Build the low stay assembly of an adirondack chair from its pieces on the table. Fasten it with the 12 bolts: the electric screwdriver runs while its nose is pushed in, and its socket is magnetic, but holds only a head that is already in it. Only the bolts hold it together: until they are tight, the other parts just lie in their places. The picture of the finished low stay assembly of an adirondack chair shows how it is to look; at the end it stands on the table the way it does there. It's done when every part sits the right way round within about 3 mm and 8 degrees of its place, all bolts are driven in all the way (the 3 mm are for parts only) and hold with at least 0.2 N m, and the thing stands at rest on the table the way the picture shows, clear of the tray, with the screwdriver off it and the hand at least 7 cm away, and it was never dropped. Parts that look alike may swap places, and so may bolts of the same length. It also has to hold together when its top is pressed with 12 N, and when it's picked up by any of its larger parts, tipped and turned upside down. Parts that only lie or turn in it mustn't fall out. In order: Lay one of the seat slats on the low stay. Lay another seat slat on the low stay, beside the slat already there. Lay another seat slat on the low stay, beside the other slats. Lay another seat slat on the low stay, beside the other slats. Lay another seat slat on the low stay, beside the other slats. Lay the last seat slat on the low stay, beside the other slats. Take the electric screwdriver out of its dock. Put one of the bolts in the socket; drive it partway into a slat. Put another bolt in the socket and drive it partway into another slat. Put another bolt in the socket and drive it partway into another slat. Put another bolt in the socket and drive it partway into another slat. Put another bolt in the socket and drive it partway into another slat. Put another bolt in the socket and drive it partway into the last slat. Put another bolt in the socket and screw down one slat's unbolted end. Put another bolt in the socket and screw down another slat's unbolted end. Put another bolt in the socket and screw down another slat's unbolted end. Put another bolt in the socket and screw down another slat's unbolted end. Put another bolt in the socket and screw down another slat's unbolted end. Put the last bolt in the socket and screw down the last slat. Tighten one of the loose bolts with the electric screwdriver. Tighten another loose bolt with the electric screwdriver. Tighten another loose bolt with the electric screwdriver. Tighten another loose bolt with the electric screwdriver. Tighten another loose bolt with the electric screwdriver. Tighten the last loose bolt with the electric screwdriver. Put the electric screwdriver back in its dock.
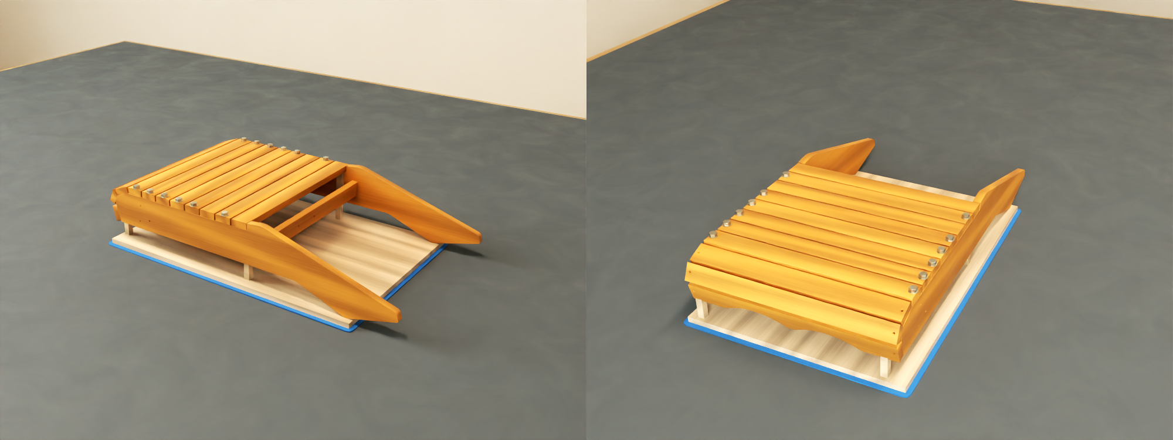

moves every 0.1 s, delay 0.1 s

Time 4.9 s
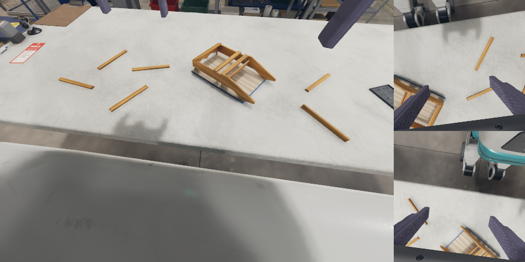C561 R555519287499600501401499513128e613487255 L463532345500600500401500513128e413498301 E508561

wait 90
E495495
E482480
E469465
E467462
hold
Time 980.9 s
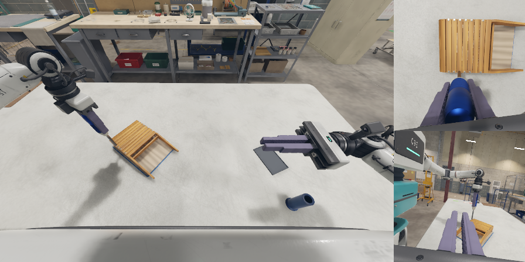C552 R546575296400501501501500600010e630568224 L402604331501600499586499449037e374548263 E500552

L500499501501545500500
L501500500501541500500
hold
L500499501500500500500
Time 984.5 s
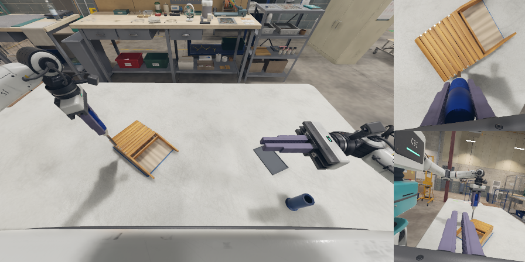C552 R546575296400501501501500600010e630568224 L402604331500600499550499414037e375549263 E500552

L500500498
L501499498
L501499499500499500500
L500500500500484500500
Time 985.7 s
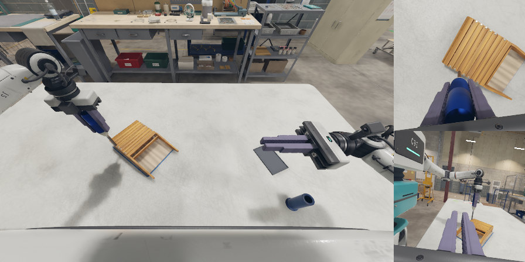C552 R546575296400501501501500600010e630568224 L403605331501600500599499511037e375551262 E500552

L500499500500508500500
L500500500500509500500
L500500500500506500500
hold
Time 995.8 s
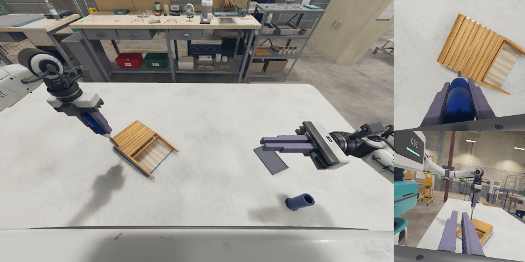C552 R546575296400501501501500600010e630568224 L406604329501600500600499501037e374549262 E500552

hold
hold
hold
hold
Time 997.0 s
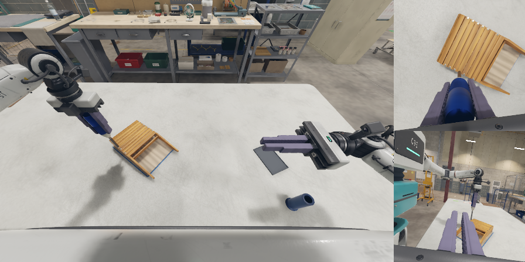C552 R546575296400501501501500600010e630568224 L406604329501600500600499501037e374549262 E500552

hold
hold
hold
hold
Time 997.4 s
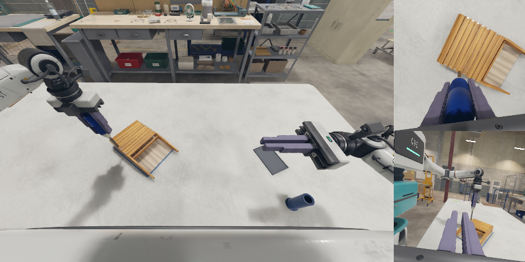C552 R546575296400501501501500600010e630568224 L406604329501600500600499501037e374549262 E500552

hold
L501500500
L503500500
hold
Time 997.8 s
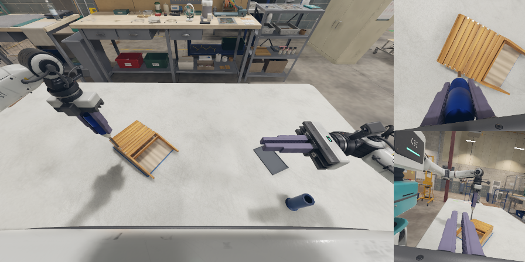C552 R546575296400501501501500600010e630568224 L406604329501600500600499501037e374549262 E500552

hold
L499499500
L497499499
L496499499
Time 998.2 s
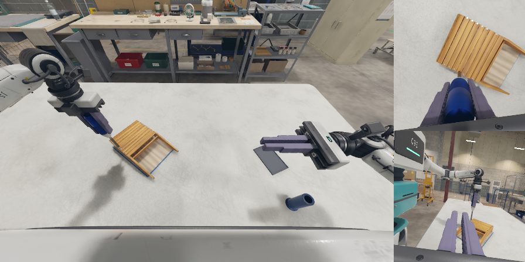C552 R546575296400501501501500600010e630568224 L407604329501600500600499501037e374549262 E500552

L498500499
L500499501
L502499503
L502500504
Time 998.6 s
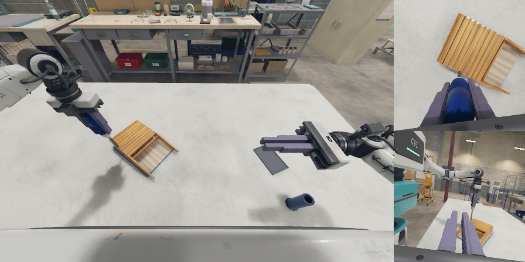C552 R546575296400501501501500600010e630568224 L406604329501600500600499501037e373549262 E500552

hold
L501500501502500500500
L500499500
hold
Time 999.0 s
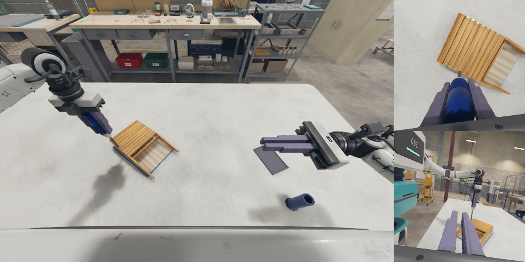C552 R546575296400501501501500600010e630568224 L407604329500600499600500501037e374549263 E500552

hold
L500500501501512500500
L500500501501531500500
L500500501501542500500
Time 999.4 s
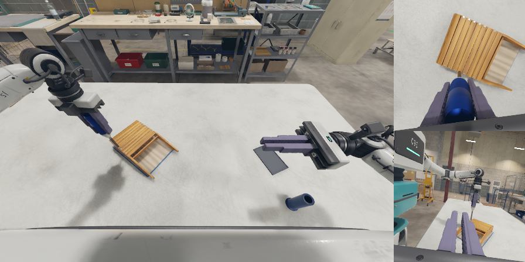C552 R546575296400501501501500600010e630568224 L406604329500600499599500486037e374549263 E500552

L500499500501545499500
L500499500501545499500
L501499500501545500500
L501500501501545500500
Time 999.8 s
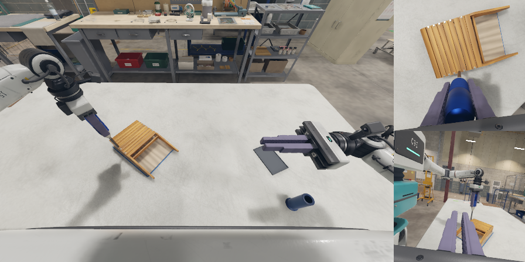C552 R546575296400501501501500600010e630568224 L406604328500600499568499427037e374548262 E500552

L500500501500528499500
L500499501500505499500
L501500500501493500500
L501500500501490500500
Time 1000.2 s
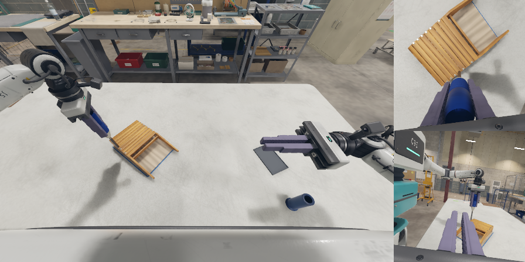C552 R546575296400501501501500600010e630568224 L406605328500600499545499411037e374548262 E500552

L501500500501493500500
hold
hold
L500500501
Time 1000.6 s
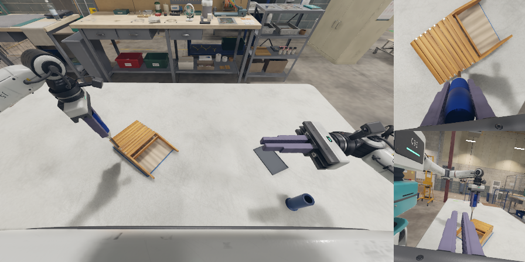C552 R546575296400501501501500600010e630568224 L406605328499600499550500414037e374548262 E500552

Le501508499
hold
hold
hold
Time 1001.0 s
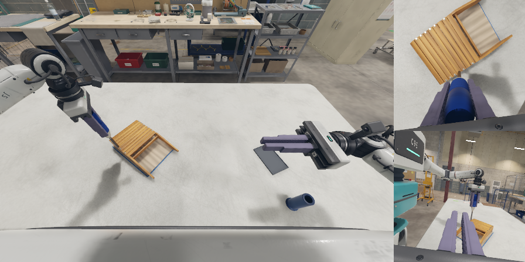C552 R546574296400501501501500600010e630568224 L406604328500600499550499414037e374550263 E500552

hold
hold
hold
hold
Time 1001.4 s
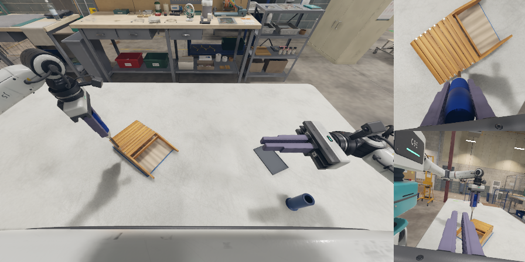C552 R546574296400501501501500600010e630568224 L406604328500600499550500414037e374550263 E500552

hold
hold
hold
hold
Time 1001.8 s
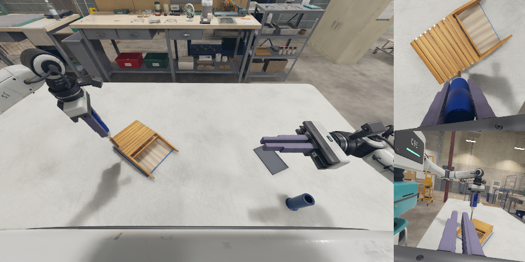C552 R546574296400501501501500600010e630568224 L406604328500600499550500414037e374550263 E500552

hold
L500502500
L499503500
L499504500
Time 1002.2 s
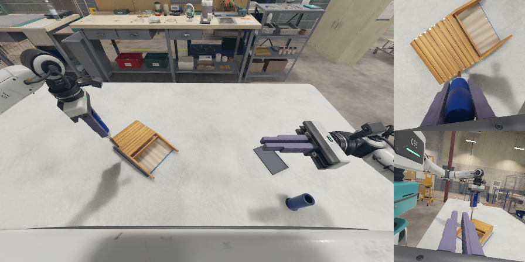C552 R546574296400501501501500600010e630568224 L406604328500600499550500414037e374550262 E500552

L500504501
L500504501
L500504501
hold
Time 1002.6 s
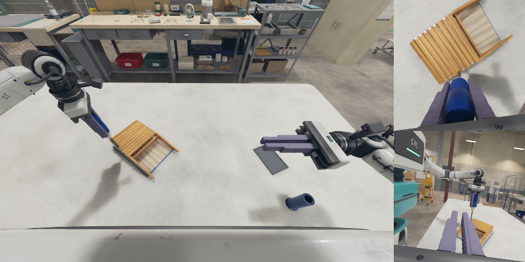C552 R546574296400501501501500600010e630568224 L406605328500600499550499414037e374550262 E500552

L500504500
hold
hold
hold
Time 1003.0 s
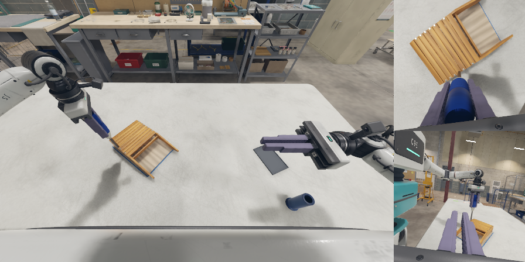C552 R546574296400501501501500600010e630568224 L406605328500600500550500414037e374550262 E500552

L499504501
hold
hold
hold
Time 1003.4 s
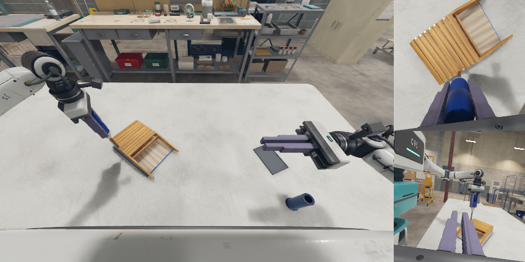C552 R546574296400501501501500600010e630568224 L406605328500600499550499414037e374550262 E500552

hold
L500504501
hold
hold
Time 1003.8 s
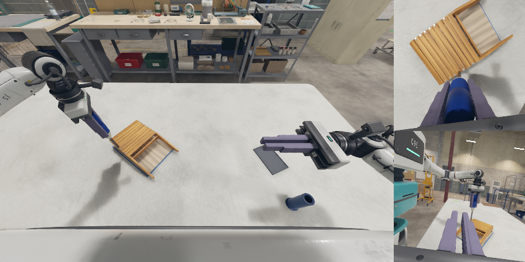C552 R546574296400501501501500600010e630568224 L406605328500600499550499414037e374550262 E500552

hold
L500504500
hold
hold
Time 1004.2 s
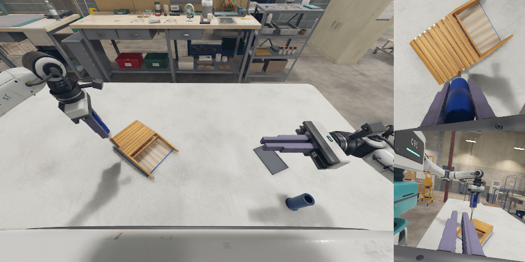C552 R546574296400501501501500600010e630568224 L406606328500600500550500414037e374550262 E500552

hold
hold
hold
L500504501
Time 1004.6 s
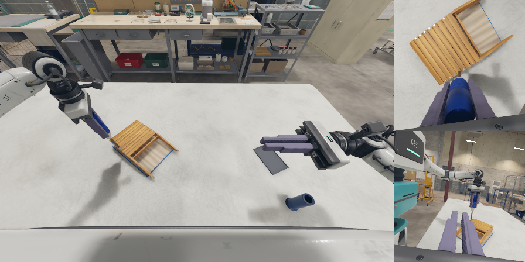C552 R546574296400501501501500600010e630568224 L406606328500600500550500414037e374550262 E500552

hold
hold
hold
hold
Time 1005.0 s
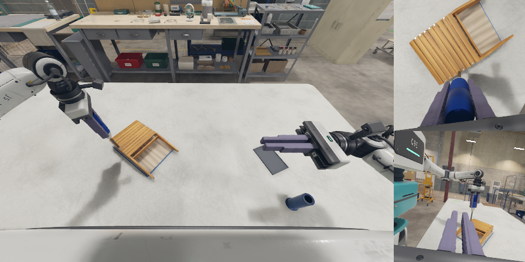C552 R546574296400501501501500600010e630568224 L406606328500600499550500414037e374550262 E500552

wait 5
Le501506498
hold
hold
hold
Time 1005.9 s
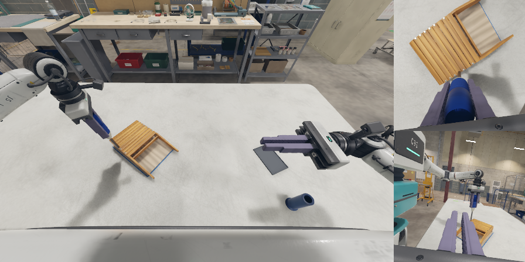C552 R546575296400501501501500600010e630568224 L406606328500600499550500414037e374552262 E500552

L500504501
hold
hold
hold
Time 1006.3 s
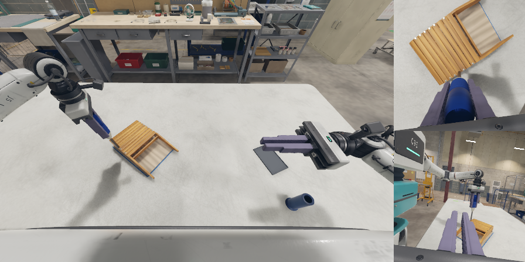C552 R546575296400501501501500600010e630568224 L406606328500600499550499414037e374552262 E500552

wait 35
L500503500
L500500500
L500492500
L500476500
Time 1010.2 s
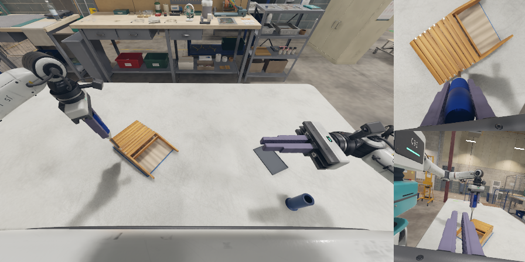C552 R546575296400501501501500600010e630568224 L406605328500600500550500414037e374552262 E500552

L501463498
L503464492e496484500
L504481489
L502504492
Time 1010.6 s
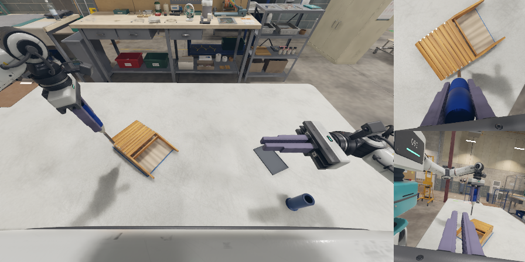C552 R546574296400501501501500600010e630568224 L407592325500600500550500414037e373545262 E500552

L501518496
L501518498
L501511500
L500506500
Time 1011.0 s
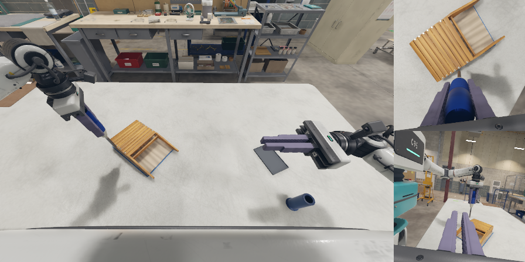C552 R546574296400501501501500600010e630568224 L407599324500600500550500414037e372547260 E500552

L500502500
L500500500
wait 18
L501499500
L504501501
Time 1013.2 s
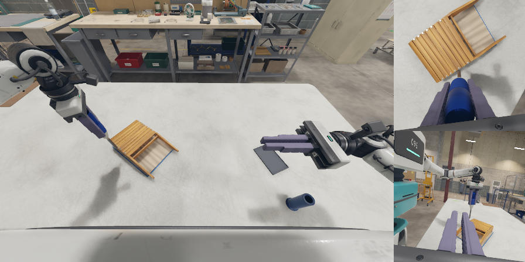C552 R546574296400501501501500600010e630568224 L407600324500600500550500414037e372548260 E500552

L506504503
L506505503
L504504502
L502503500
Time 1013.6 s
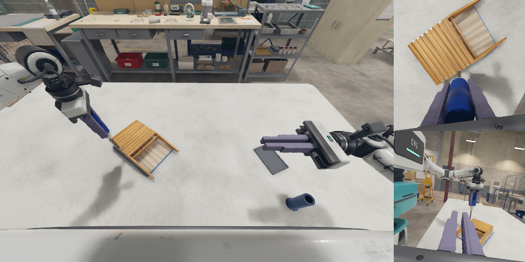C552 R546574296400501501501500600010e630568224 L410602325500600500550500414037e374549262 E500552

L501502500
L500501500
L500500500
L500501500
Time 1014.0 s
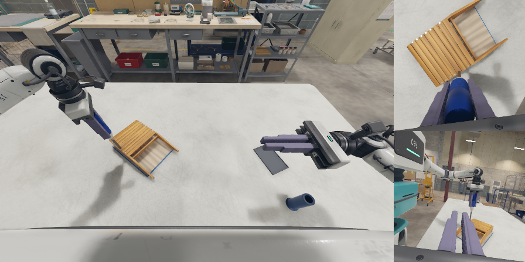C552 R546574296400501501501500600010e630568224 L410603326500600500550500414037e374549262 E500552

hold
hold
hold
hold
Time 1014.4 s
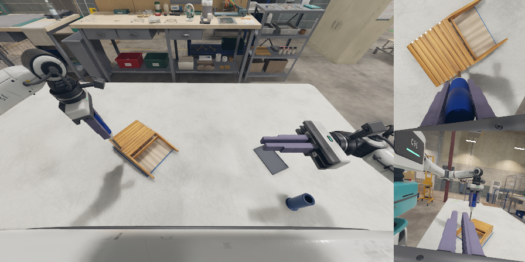C552 R546574296400501501501500600010e630568224 L410603326500600500550500414037e374549262 E500552

hold
hold
hold
hold
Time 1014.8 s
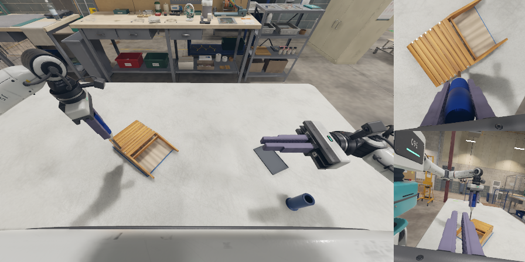C552 R546574296400501501501500600010e630568224 L410603326500600500550500414037e374549262 E500552

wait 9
L499500500
L498500501
L497499502
hold
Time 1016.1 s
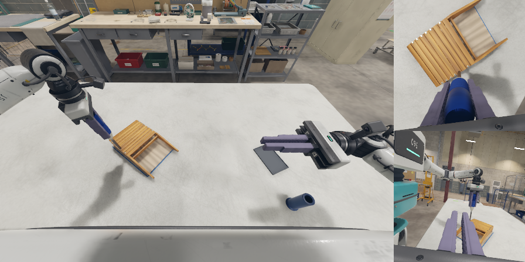C552 R546574296400501501501500600010e630568224 L409603326500600500550500414037e373549262 E500552

L500499500
L503499500
L504499499501500500500
L503500499
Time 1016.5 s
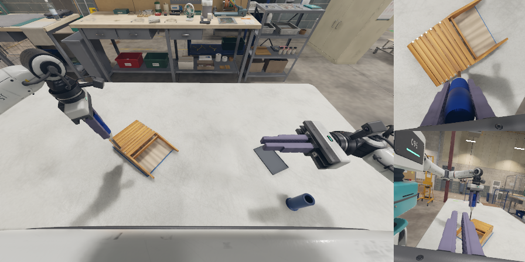C552 R546574296400501501501500600010e630568224 L410603326500600500550500414037e374549262 E500552

hold
L498500499
L496500498
hold
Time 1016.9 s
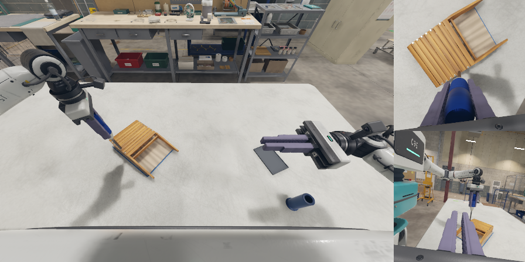C552 R546574296400501501501500600010e630568224 L410603326500600501550500414037e373549261 E500552

L499499500
L501499501
L502499502
hold
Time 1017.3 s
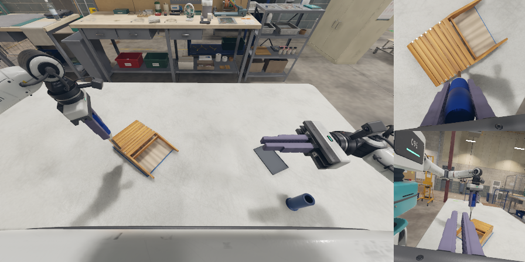C552 R546574296400501501501500600010e630568224 L409603325501600500550500414037e373549261 E500552

L501500501500493500500
L501500500501475500500
L500500500501460500500
L500500501501456499500
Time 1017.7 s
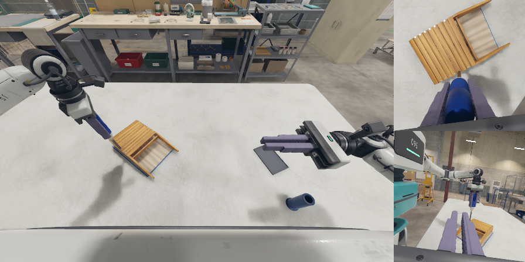C552 R546574296400501501501500600010e630568224 L410603326500600500571500430037e374550261 E500552

L500500501500455500500
L500499501501455500500
L500499500501455500500
L500499500501465500500
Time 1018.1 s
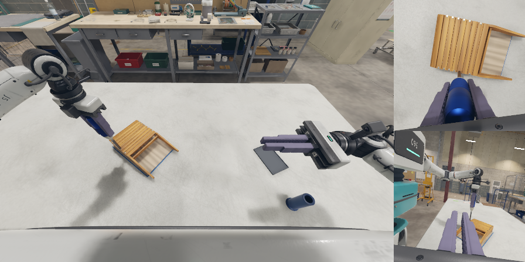C552 R546574296400501501501500600010e630568224 L410604326500600500598500482037e374551262 E500552

L500499500501488500500
L500500500501505500500
L500499501500510500500
L500500501500508501500
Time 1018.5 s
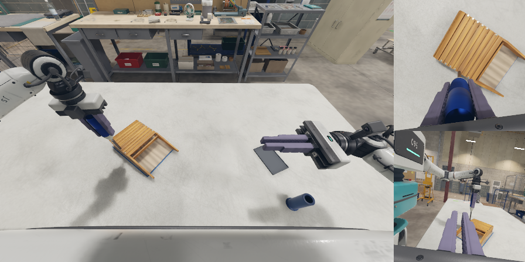C552 R546574296400501501501500600010e630568224 L410604326501600500600499508037e374551261 E500552

hold
L500500500501501500500
hold
hold
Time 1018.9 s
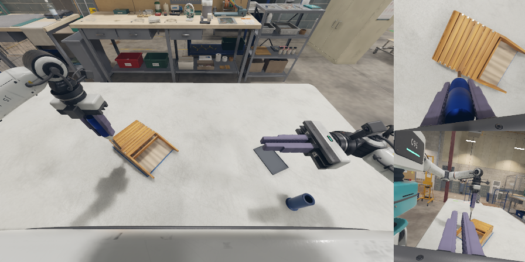C552 R546574296400501501501500600010e630568224 L410604326500600500600500500037e374551262 E500552

Le502505499
hold
hold
hold
